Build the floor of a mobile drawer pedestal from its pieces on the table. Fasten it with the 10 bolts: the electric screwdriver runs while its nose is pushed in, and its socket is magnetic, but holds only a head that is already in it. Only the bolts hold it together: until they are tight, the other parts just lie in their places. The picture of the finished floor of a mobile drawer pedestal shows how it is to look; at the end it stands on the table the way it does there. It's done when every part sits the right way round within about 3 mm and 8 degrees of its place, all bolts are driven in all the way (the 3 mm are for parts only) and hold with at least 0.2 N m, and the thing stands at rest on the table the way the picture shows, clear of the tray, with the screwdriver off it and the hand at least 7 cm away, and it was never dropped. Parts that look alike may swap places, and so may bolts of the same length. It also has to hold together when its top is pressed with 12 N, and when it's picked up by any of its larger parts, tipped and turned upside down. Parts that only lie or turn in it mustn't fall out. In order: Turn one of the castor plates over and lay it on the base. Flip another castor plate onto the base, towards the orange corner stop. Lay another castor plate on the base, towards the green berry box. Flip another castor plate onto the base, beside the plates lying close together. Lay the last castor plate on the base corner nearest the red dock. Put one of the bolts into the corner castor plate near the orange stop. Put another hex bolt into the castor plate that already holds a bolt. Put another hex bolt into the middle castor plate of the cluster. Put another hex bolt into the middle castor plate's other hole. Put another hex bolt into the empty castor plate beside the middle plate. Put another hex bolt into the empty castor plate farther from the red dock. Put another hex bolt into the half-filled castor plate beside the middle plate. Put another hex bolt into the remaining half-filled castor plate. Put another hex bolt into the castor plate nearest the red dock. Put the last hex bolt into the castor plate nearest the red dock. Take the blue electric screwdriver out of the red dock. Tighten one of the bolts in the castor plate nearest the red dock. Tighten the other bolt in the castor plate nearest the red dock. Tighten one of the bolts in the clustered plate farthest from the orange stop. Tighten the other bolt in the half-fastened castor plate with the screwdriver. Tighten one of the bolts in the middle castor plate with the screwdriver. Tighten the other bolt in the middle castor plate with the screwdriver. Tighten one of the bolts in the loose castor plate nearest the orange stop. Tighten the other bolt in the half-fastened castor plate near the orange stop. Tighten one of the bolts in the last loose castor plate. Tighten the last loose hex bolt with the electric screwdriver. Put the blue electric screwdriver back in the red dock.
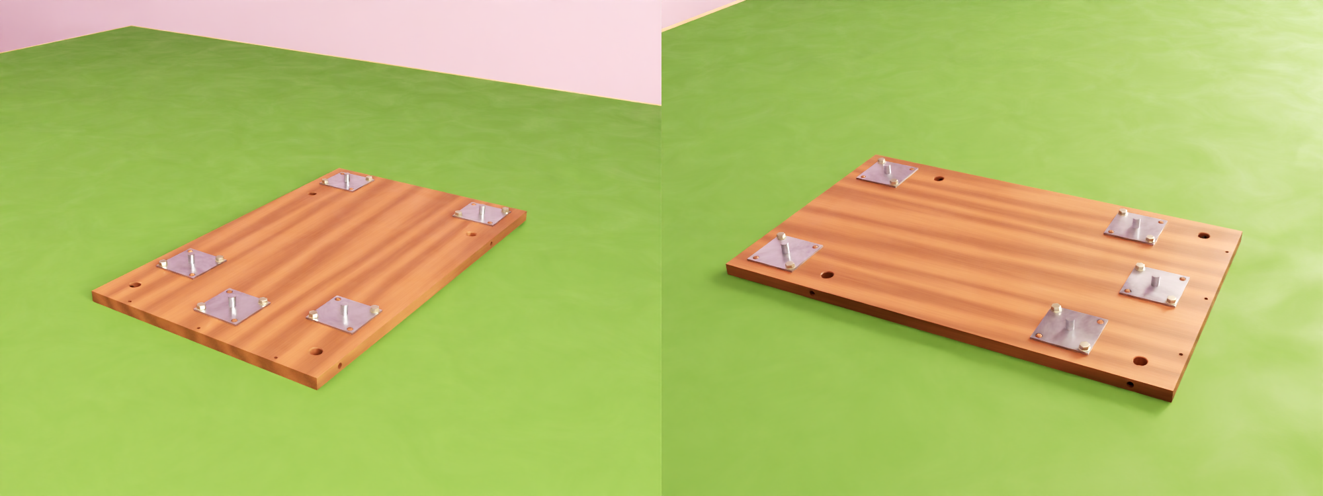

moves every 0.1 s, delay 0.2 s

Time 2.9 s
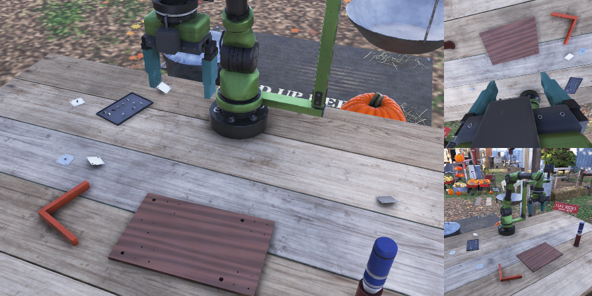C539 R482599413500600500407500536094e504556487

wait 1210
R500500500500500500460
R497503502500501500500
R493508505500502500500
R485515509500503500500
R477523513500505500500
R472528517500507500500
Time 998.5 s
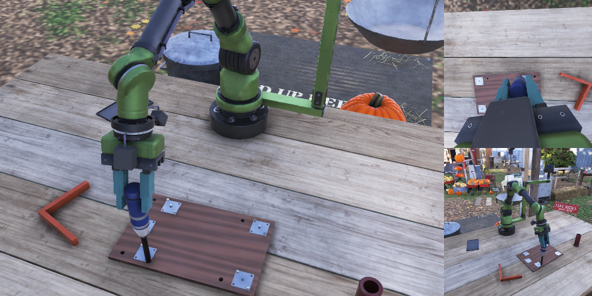C539 R460639380494594465402501519034e490565471

hold
hold
hold
hold
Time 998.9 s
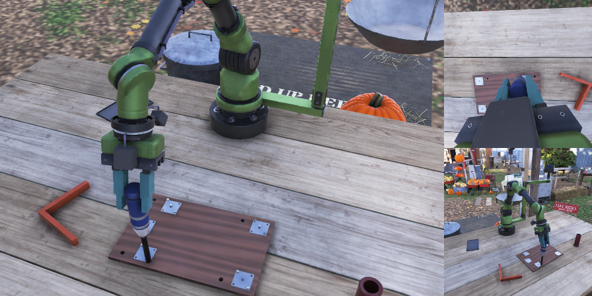C539 R460639380494594465402501519034e490565471

hold
hold
hold
hold
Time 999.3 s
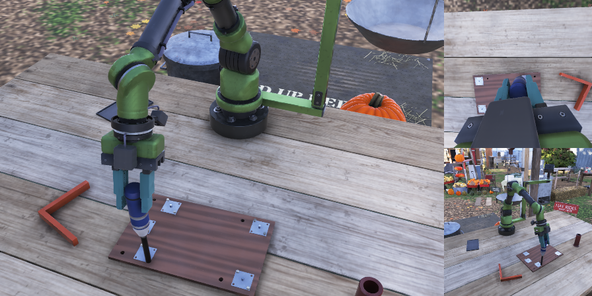C539 R460639380494594465402501519034e490565471

hold
hold
hold
hold
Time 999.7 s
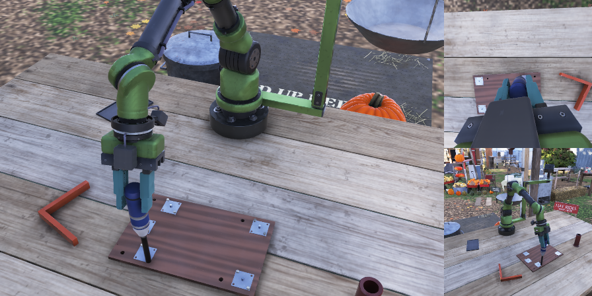C539 R460639380494594465402501519034e490565471

hold
hold
hold
hold
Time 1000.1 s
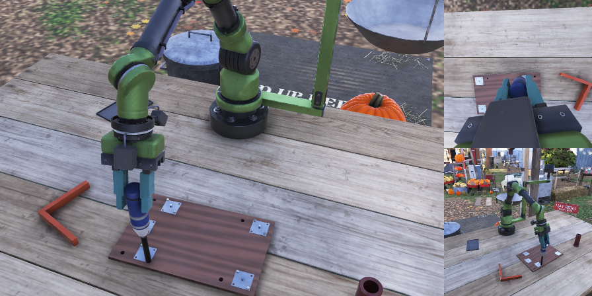C539 R460639380494594465402501519034e490565471

hold
hold
hold
hold
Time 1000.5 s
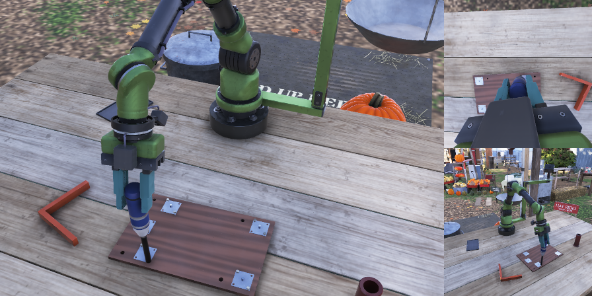C539 R460639380494594465402501519034e490565471

hold
hold
hold
hold
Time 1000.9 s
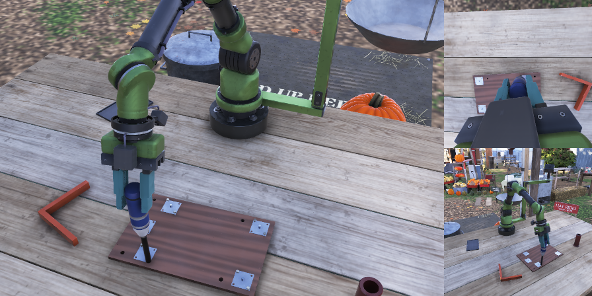C539 R460639380494594465402501519034e490565471

hold
hold
hold
hold
